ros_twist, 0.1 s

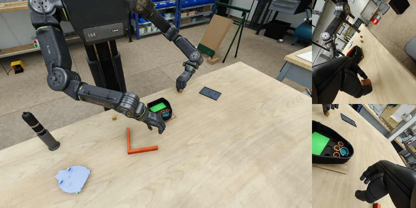R 562 41 44, 0 0 -100, 43 90 0, 24, tips 12 21 105, 18 58 105, 3 58 105, -11 58 103, -23 59 92. L 376 318 27, 21 -14 -97, -15 97 -18, 8, tips 12 -24 105, 13 -52 106, 6 -37 56, -8 -35 50, -18 -35 45. Base. Camera 943 -160 617, -63 34 -70, 49 87 -1

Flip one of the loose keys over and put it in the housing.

right_twist: {linear: {x: 0.000, y: 0.000, z: 0.000}, angular: {x: 0.00, y: 0.00, z: 0.00}}
right_gripper: {position: 0.024}
right_thumb: {thumb_x: 0.000, thumb_y: 0.000, thumb_z: 0.000}
right_index: {index_x: 0.000, index_y: 0.000, index_z: 0.000}
right_middle: {middle_x: 0.000, middle_y: 0.000, middle_z: 0.000}
right_ring: {ring_x: 0.000, ring_y: 0.000, ring_z: 0.000}
right_little: {little_x: 0.000, little_y: 0.000, little_z: 0.000}
left_twist: {linear: {x: 0.000, y: 0.000, z: 0.000}, angular: {x: -0.19, y: 0.45, z: 0.48}}
left_gripper: {position: 0.000}
left_thumb: {thumb_x: 0.000, thumb_y: 0.000, thumb_z: 0.000}
left_index: {index_x: 0.000, index_y: 0.000, index_z: 0.000}
left_middle: {middle_x: 0.000, middle_y: 0.000, middle_z: 0.000}
left_ring: {ring_x: 0.000, ring_y: 0.000, ring_z: 0.000}
left_little: {little_x: 0.000, little_y: 0.000, little_z: 0.000}
cmd_vel: {linear: {x: 0.000, y: 0.000}, angular: {z: 0.00}}
